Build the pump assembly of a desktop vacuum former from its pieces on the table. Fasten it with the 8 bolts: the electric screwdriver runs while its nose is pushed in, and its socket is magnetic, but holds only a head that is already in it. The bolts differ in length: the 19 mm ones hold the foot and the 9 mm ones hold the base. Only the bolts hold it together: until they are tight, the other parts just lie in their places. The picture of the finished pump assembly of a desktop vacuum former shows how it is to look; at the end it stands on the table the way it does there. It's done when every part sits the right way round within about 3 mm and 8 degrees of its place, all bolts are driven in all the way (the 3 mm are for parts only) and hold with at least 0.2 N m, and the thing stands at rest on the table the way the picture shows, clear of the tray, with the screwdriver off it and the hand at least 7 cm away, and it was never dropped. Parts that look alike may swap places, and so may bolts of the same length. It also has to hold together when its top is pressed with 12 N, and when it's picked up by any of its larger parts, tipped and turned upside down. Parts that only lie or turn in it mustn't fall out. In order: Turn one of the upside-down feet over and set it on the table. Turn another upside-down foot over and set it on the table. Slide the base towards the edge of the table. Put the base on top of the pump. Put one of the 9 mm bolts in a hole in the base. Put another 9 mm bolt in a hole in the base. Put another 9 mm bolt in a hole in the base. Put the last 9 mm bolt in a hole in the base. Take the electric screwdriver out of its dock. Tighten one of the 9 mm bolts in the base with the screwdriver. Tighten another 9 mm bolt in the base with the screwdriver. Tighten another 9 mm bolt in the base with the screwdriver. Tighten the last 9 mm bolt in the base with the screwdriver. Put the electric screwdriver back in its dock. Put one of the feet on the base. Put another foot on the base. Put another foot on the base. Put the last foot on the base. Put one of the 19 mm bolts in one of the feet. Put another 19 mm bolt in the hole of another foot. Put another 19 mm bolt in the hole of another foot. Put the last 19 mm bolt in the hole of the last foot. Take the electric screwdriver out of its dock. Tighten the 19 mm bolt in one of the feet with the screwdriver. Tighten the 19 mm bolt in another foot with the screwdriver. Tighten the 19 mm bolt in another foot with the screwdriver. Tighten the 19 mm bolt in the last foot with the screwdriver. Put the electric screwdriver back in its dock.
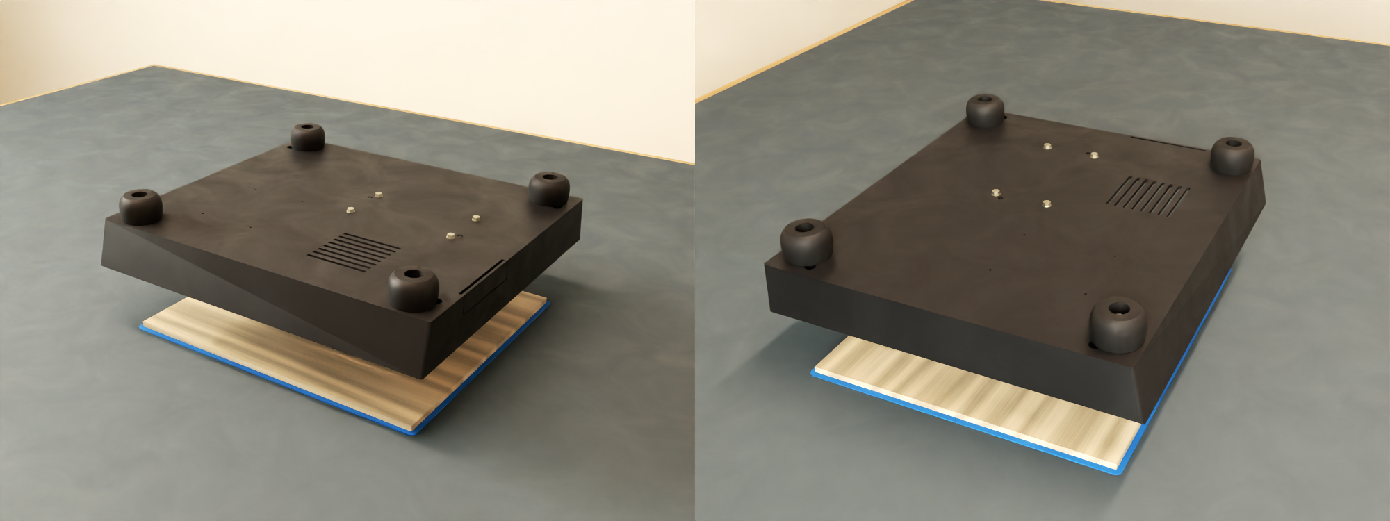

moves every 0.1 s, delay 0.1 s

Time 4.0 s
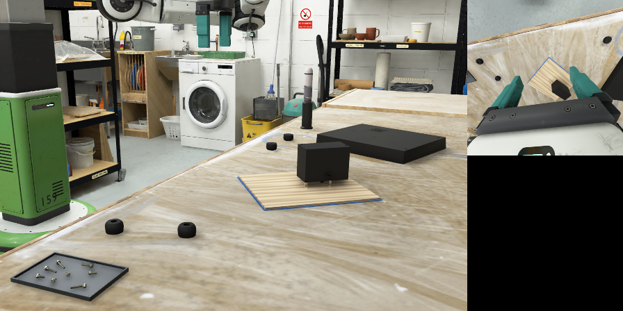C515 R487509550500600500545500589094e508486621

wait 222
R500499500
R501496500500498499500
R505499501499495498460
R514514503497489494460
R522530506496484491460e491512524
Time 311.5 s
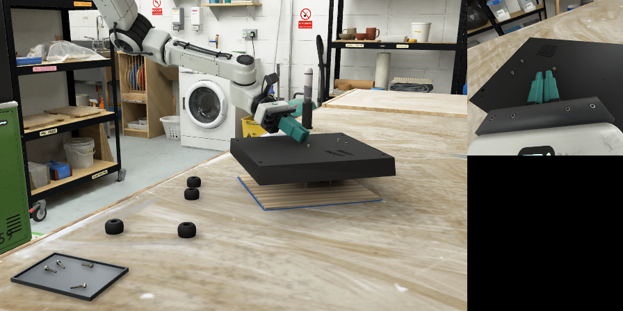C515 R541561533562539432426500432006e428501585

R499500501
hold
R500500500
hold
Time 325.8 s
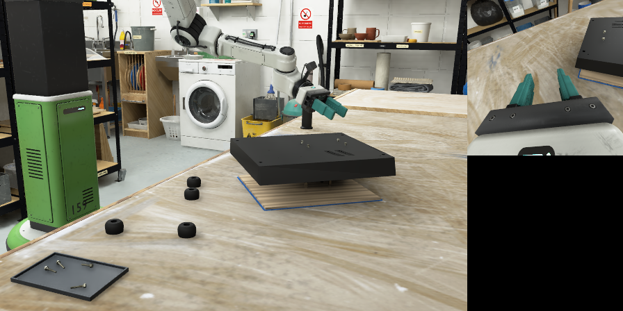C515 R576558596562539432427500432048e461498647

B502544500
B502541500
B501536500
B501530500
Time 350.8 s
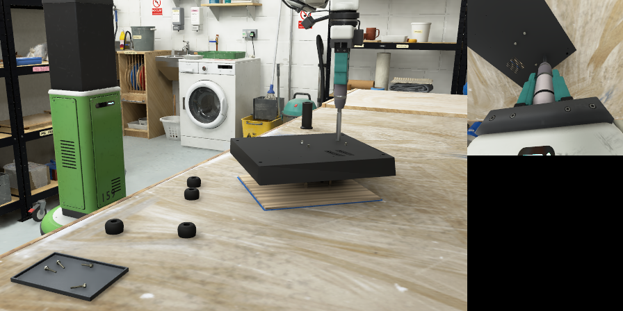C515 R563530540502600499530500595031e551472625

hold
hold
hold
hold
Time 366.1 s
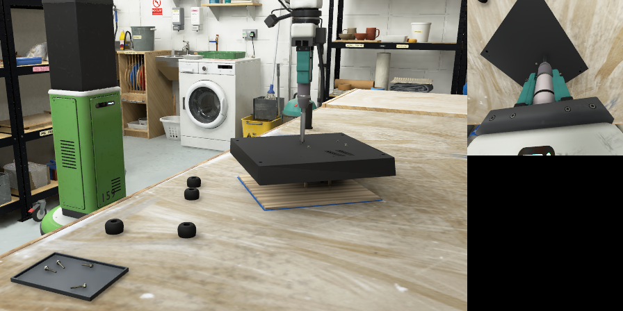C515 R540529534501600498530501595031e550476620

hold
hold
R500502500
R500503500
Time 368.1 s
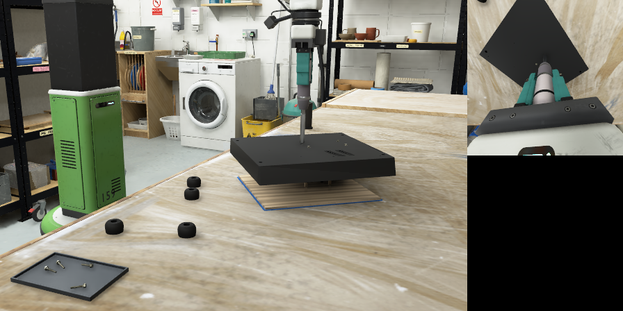C515 R540529534501600499530501595031e550476620

hold
hold
hold
R500503500
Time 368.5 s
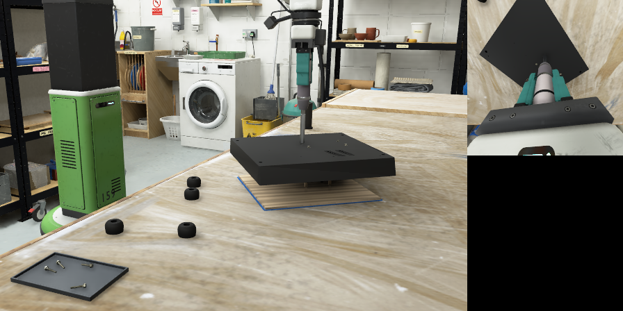C515 R540530534501600499530501595031e550476620

hold
hold
hold
R500503501
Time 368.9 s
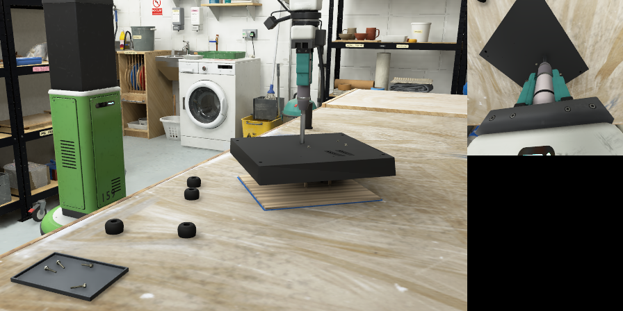C515 R540530534501600499530501595031e550476620

hold
R500503501
hold
hold
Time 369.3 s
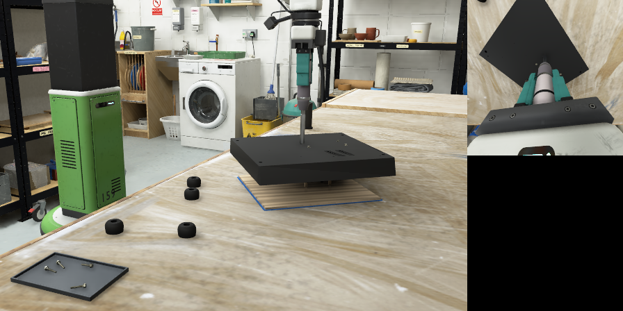C515 R540530534501600499529501596031e550476620

hold
hold
hold
hold
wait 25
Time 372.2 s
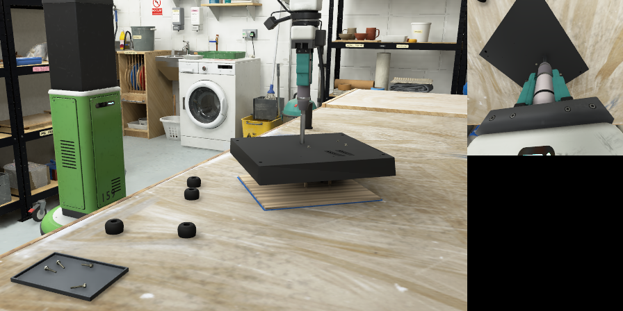C515 R540530534501600499530501595031e550476620

hold
hold
hold
hold
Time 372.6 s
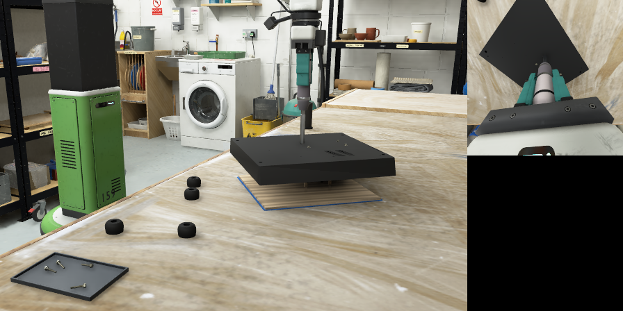C515 R540530534501600499530501595031e550476620

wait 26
R500499501
R500493501
R503484506501497500500
R508473513502492502500e507478510
R515472524501484504500e505473523
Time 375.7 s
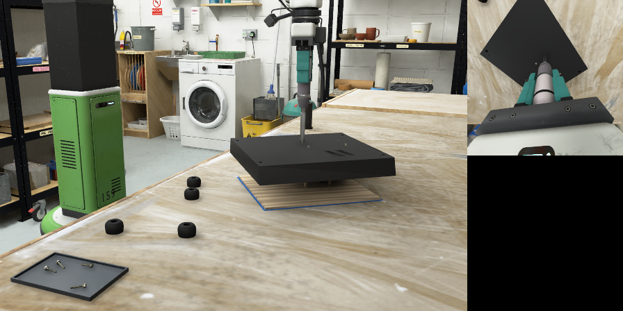C515 R541525536501600499527500596031e552472622

R524480537501476506500
R528489548500471507500
R528495555500469507500
R525497558500470506500e472505556
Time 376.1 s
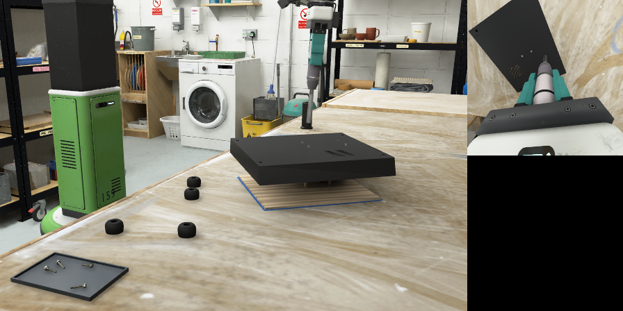C515 R550519553492600499491501600031e547467642

R522498559499471505500
R519498559498471504500
R516498559498472504500
R513498559499472503500
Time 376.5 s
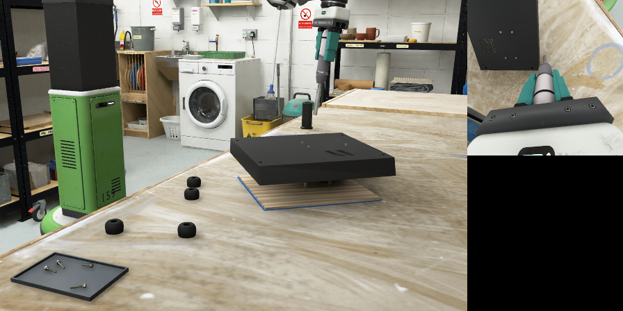C515 R559518578487599492450501587031e532469664

R509499560499472502500e456506540
R507499560499473502500
R506499559499474501500
R506499558499473501500
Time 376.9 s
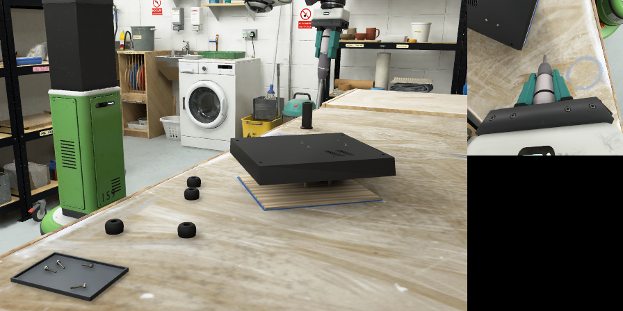C515 R563518603488598484420500560031e513471679

R504499558500473500500
R502499557500474500500e458503518
R501498555501474500500
R501498553501474500500
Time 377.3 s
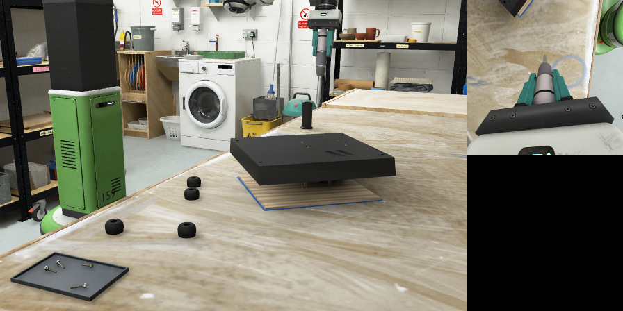C515 R565518627495598481403500525031e495472687

R500497552502474500500
R500497551503474500500
R500497550503474500500e477500506
R501498548503475501500
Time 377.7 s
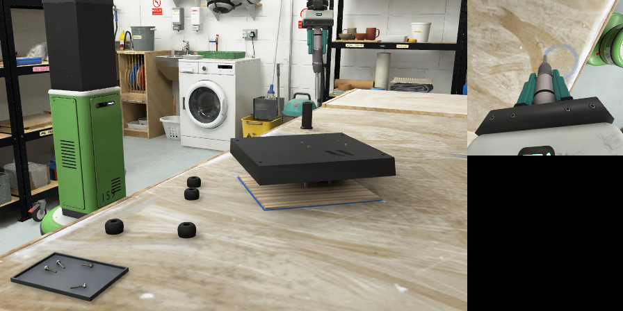C515 R565517649502599483401500487031e483471691

R501498548503475501500
R501498548504474501500
R501500546504474502500
R503501545504474503500
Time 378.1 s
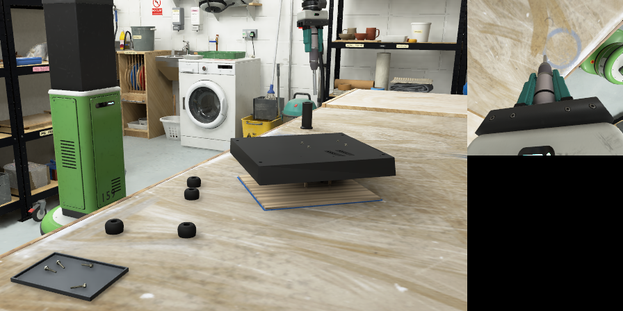C515 R565517667506599488410500456031e478470692

R504501546505474503500e501498500
R504502547505474503500
R505503548504474504500
R505506546503474504500
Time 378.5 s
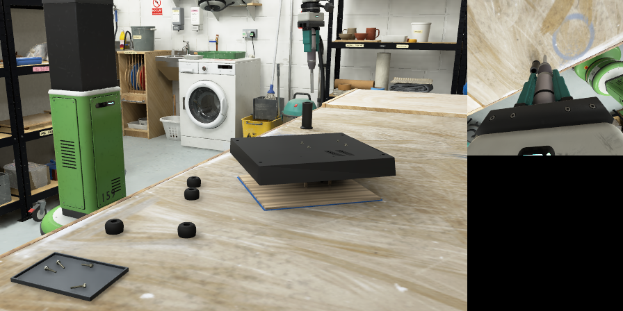C515 R566518689503600497437500422031e480468693

R505510542503474504500
R504513530502478503500
R502514517501486501500
R501511506501493500500
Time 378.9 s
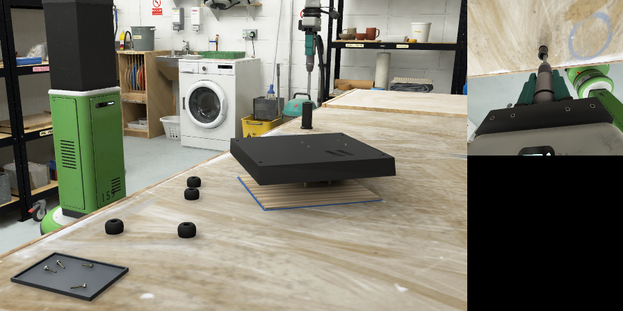C515 R568522703499600500465500406031e484468692

hold
R500500500
hold
hold
hold
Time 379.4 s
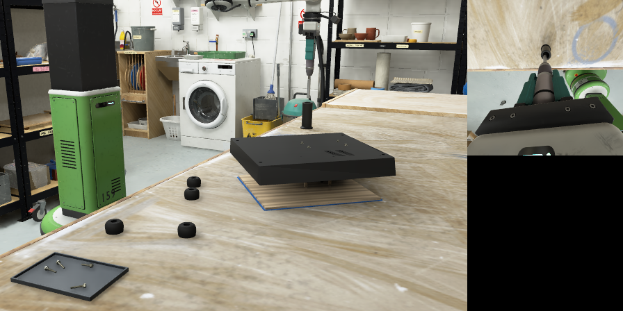C515 R568525705498600501470500404031e484469692

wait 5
R499504499
R498511499
R499520498
R500527498
R499532498
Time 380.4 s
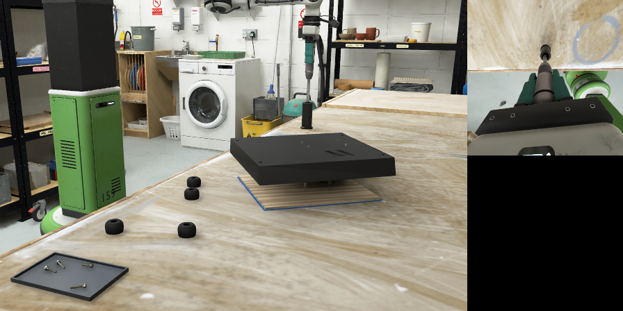C515 R568532705498600501470500404031e484473690

R499533498
R499531499
R500527501e503515492
R500519502
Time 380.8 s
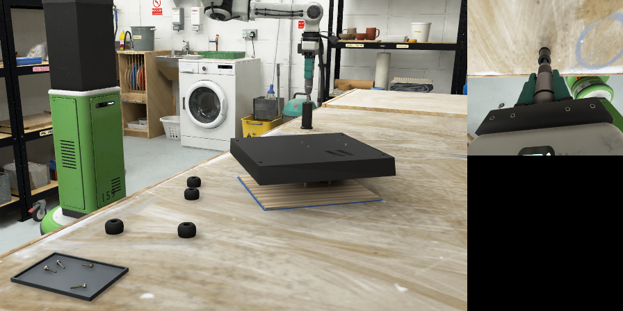C515 R568544704498600501470500404031e485477688

R500511501
R500506500
R500505500
R501505500
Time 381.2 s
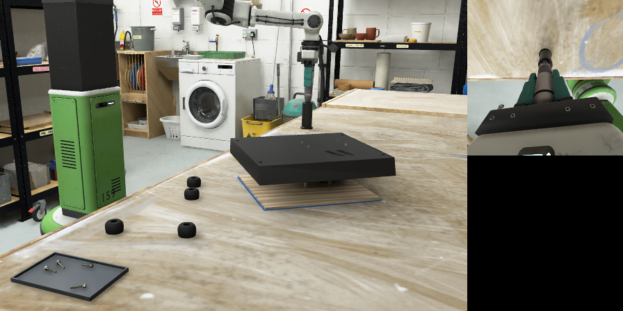C515 R568551705498600501470500404031e486481686

R500505501
R500503500
hold
hold
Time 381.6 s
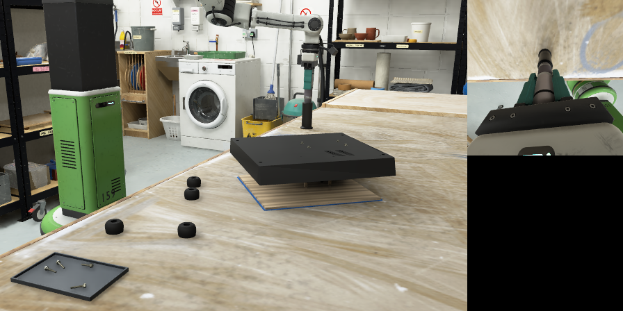C515 R568553705498600501470500404031e486482686

hold
R501500501
hold
hold
R501501500500500499517
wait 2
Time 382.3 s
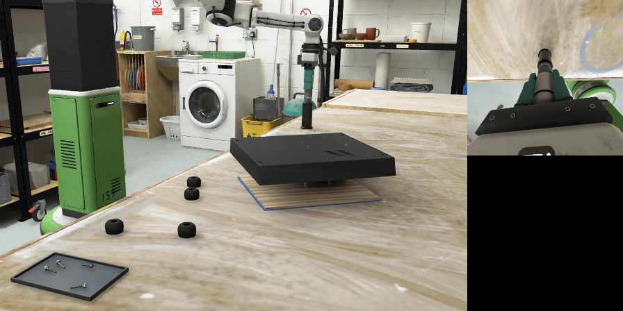C515 R568553705497600500470499404031e486482686

R501500501501500499500
hold
hold
hold
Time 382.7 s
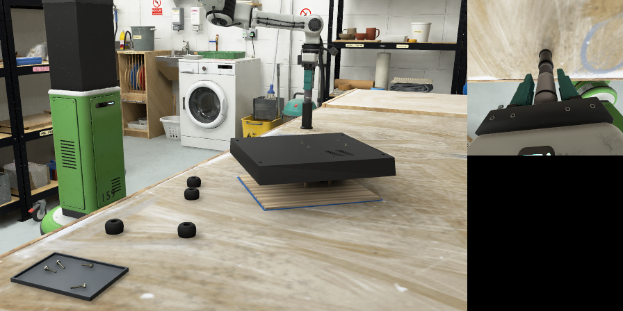C515 R568553705498600501470500404048e486482686

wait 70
R500499499
R499494499
R499486500
R499473500
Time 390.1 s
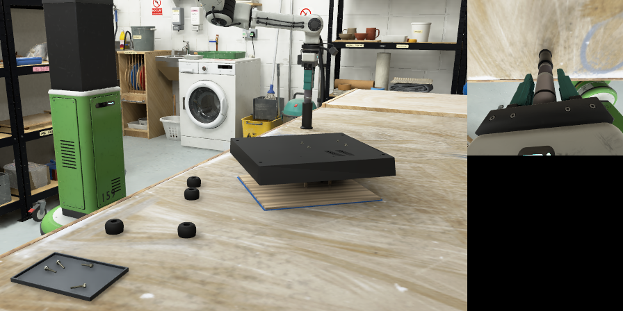C515 R568552705498600501470500404048e485481686

R499461499
R500455498499503501500
R501457496499508503500
R502469481498517507500
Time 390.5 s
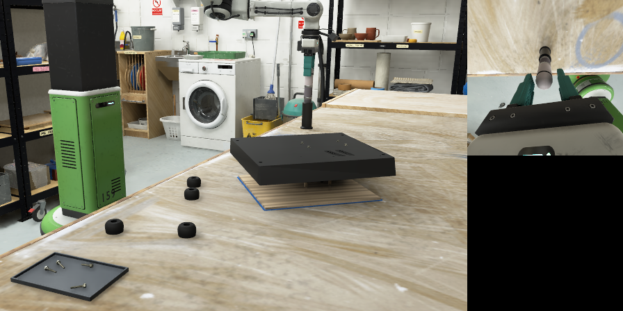C515 R568536704498600501468500405048e485472690

R500483464496526511500
R497493451495529512500
R493496446495527510500e516485501
R491497444495525509500e515480502
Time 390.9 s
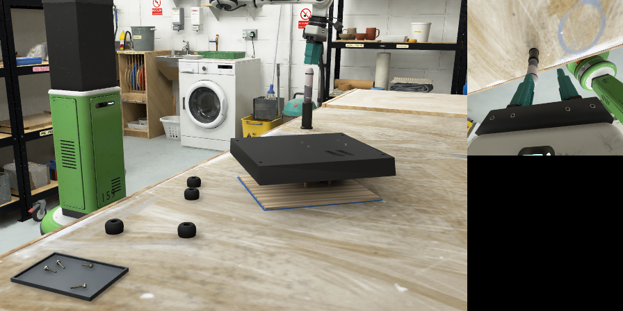C515 R567529689483599499437489423048e492466691

R489498445495523508500e516479501
R488499445495522507500
R487501445495521507500e519484497
R485502446495520506500
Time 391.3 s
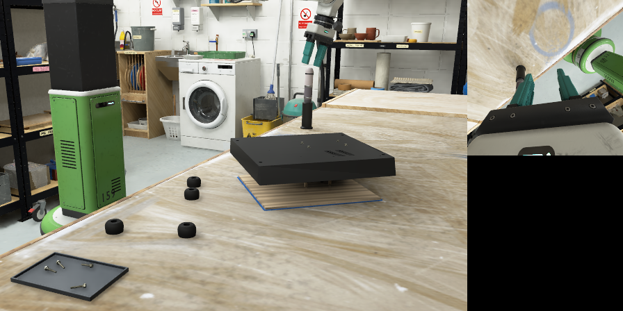C515 R563528665473596500417477449048e499459690

R482502448495519506500
R479503448494519506500
R479504447494520506500
R479504446494520505500
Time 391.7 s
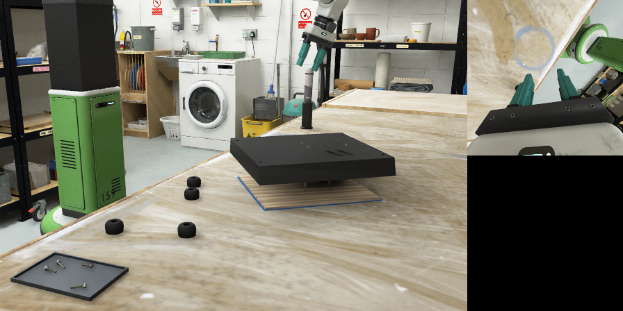C515 R555530643465594502409466477048e506459687

R479503446494519505500e526495487
R478503447493519505500
R478505448493519505500
R478507449493519504500
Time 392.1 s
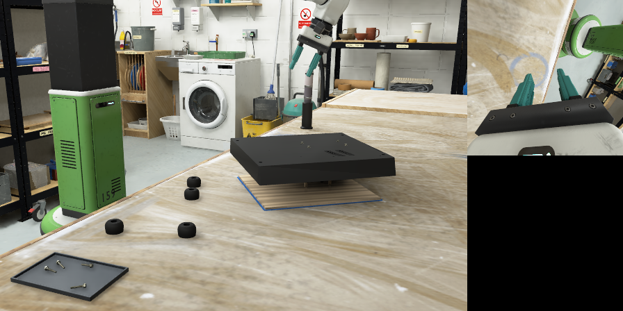C515 R547531624460591505408460503048e514458683

R478507451494518504500
R477508451494518504500
R476509450493519504500
R475510451493519504500
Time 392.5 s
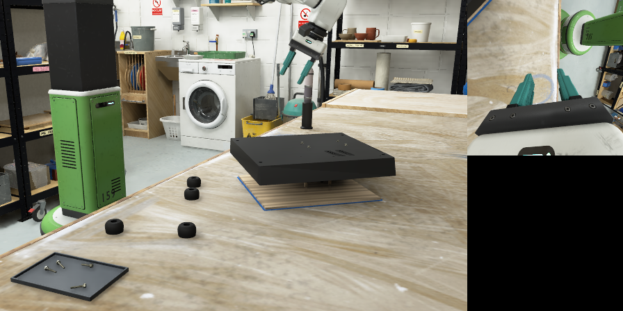C515 R537535600456589509417456534048e528466669

R474510452493519504500e522522465
R473511454492519503500
R471512456492519503500
R469513457492519503500
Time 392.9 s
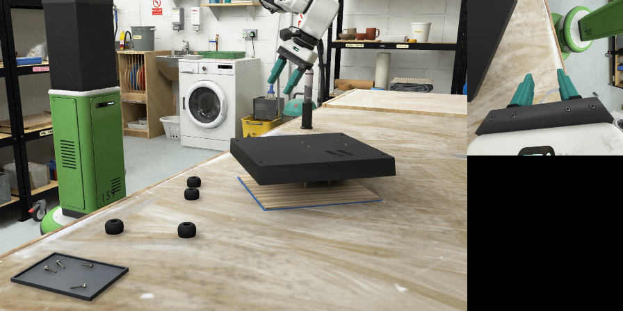C515 R527539582454588512431456557048e535473658

R468514457492519504500e512524458
R469516458492520503500
R469517458492520503500
R469518459491520503500e505522454
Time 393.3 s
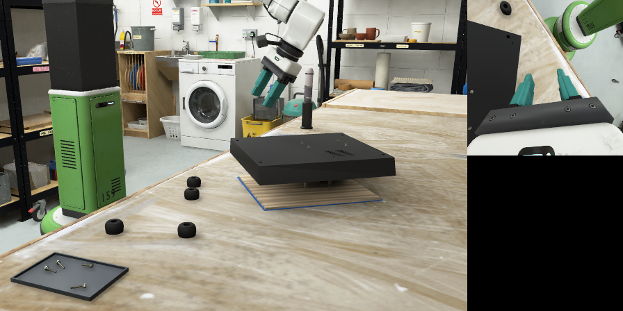C515 R513546562454587516456462581048e542484635

R468518460491520503500
R466519462491520503500
R465521464490521502500e494519455
R464523467490522502500
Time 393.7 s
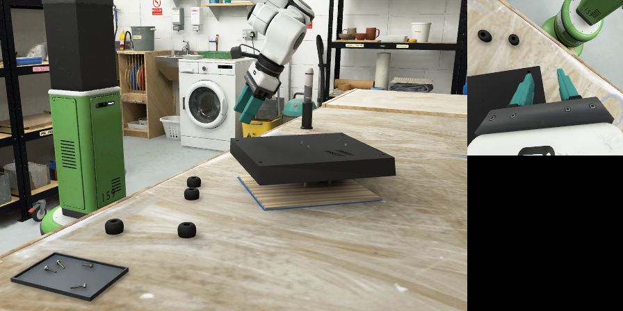C515 R501553547455587519481470593048e543490620

R463525470490522502500
R463529474489522502500
R464532479489523502500e483519468
R468534485489523502500e478523477
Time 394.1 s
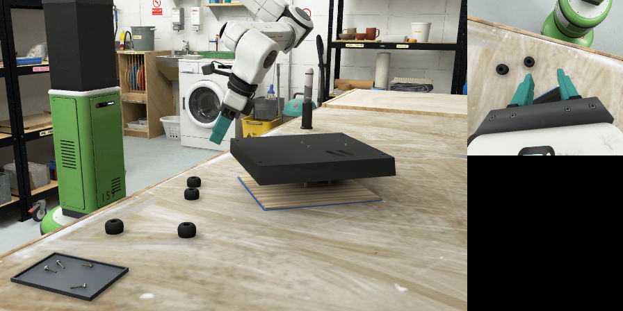C515 R483565533459589520517486598048e537499599

R473535490489522502500
R482528495492516501500
R491519500495510500500
R497510501497504500500
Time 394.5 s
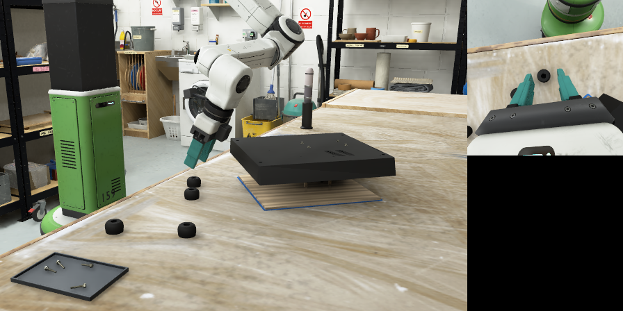C515 R474578529462591520544498590048e531504593

hold
R500500500
hold
hold
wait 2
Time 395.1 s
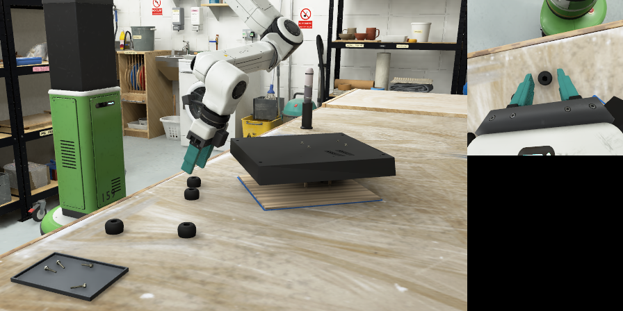C515 R473580530463591519546500589048e531505593

hold
R499503500e496504501
R498508499
R497514499
R497518499
R498516500
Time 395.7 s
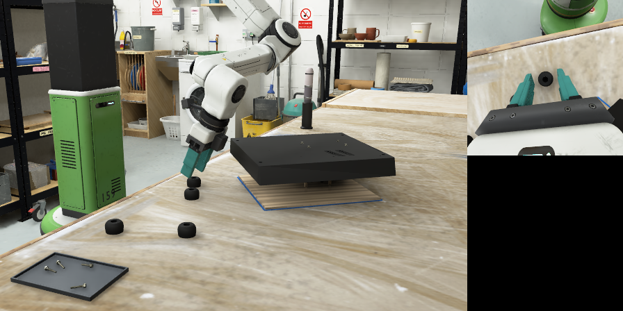C515 R472584529463591519546500589048e529507592

R500511500
R501505500
hold
R500500500500500500495
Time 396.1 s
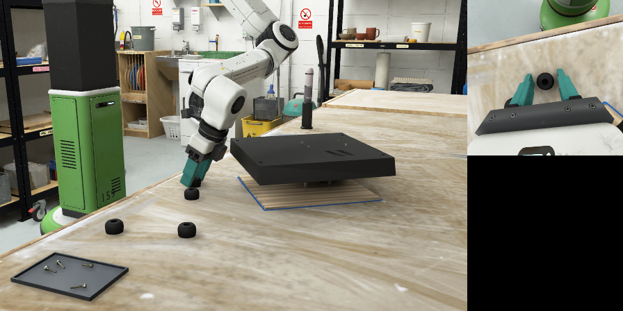C515 R472589529463591519546500589048e528507592

hold
hold
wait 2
R500500500500500500495
hold
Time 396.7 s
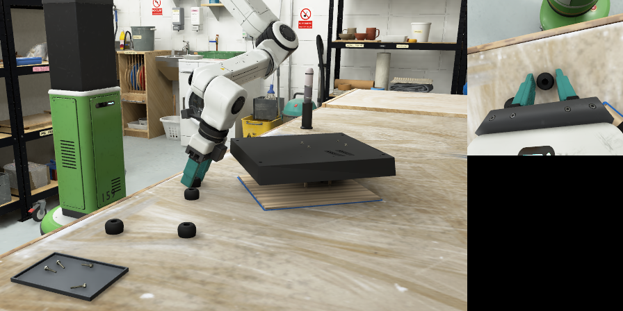C515 R472589529463591519546500589039e528508592

R499499500500500500495
hold
R500500500500500500495
hold
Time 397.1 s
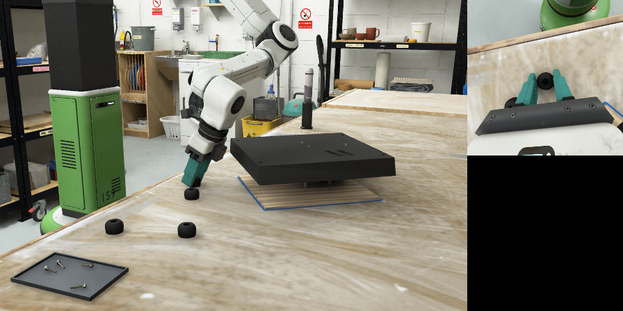C515 R472588529463591519546500589034e528508592

R500500500500500500495
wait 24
R500498500
R500493500
R500485500500499500500
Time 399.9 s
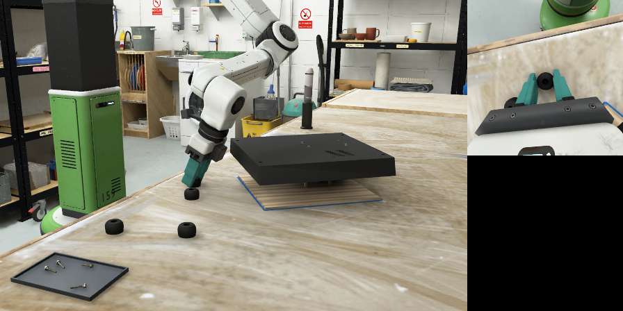C515 R472588529463591519546500589033e528507592

R501472501501496501500e507495509
R504461502501492502500
R513456505502487504500
R523456508502483505500e514489536
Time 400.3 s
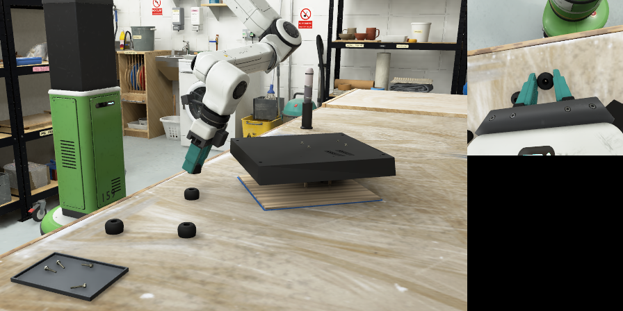C515 R473578530461590517540500592033e531505596

R532461513502480506500
R539468517501480505500
R545476518501481504500
R548482518501483503500e503486544
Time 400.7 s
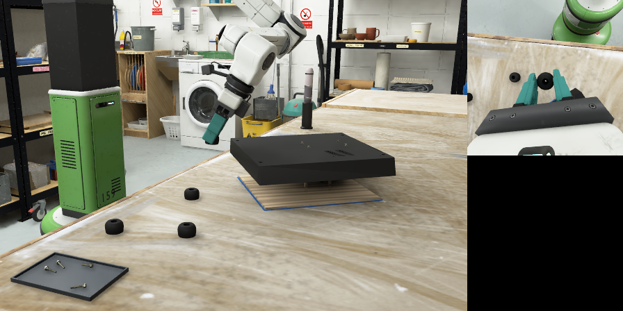C515 R488560536450587505511500599033e537498618

R550488517500484502500
R551492517500485500500
R552494517501486499500
R551495516501487498500e499489525
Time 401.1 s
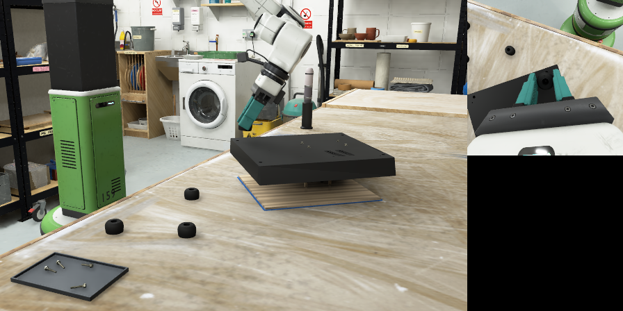C515 R509555543449586493487500599033e537492633

R552497516500487498500
R552498516501488497500
R553500516501488497500
R553503516501489497500
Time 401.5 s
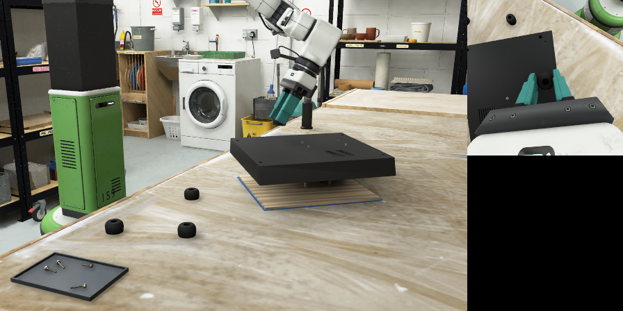C515 R531554550454587485469500595033e537488641

R553505516501489497500e500495507
R552506514502489496500
R548508513502490496500
R544508511501490497500
